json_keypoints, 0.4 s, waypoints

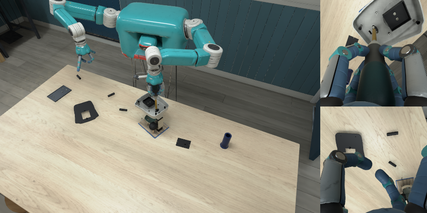R 327 -331 300, 0 0 -100, 0 100 0, 12, tips 0 -12 111, 96 0 109, 0 13 112, -95 0 109. L 484 167 330, -2 1 -100, -34 -94 -1, 22, tips 0 20 122, 17 0 122, 0 -16 123, -18 0 123. Base. Camera 1230 432 1079, -64 -21 -74, -30 96 -1
{"right": {"points": [327.0, -330.7, 419.9, 327.0, -346.5, 299.9, 327.0, -314.7, 299.9], "thumb": [0.0, -12.4, 111.1], "index": [96.1, 0.0, 108.7], "middle": [0.0, 12.8, 111.6], "ring": [-95.4, 0.0, 109.4]}, "left": {"points": [486.2, 165.9, 449.5, 477.1, 147.5, 329.4, 491.6, 187.4, 329.7], "thumb": [0.0, 20.1, 122.4], "index": [17.3, 0.0, 122.5], "middle": [0.0, -15.8, 122.6], "ring": [-18.0, 0.0, 122.6]}, "base": [0.0, 0.0, 0.000]}

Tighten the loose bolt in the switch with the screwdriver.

{"right": {"points": [327.0, -330.5, 419.7, 326.9, -346.4, 299.6, 326.9, -314.4, 299.7], "thumb": [0.0, -12.3, 111.1], "index": [95.7, 0.0, 108.7], "middle": [0.0, 12.5, 111.6], "ring": [-96.3, 0.0, 108.5]}, "left": {"points": [487.3, 164.3, 441.7, 481.0, 152.8, 321.6, 490.4, 178.8, 321.8], "thumb": [0.0, -2.9, 108.4], "index": [-13.7, 0.0, 100.4], "middle": [0.0, 16.3, 99.3], "ring": [15.9, 0.0, 99.6]}}
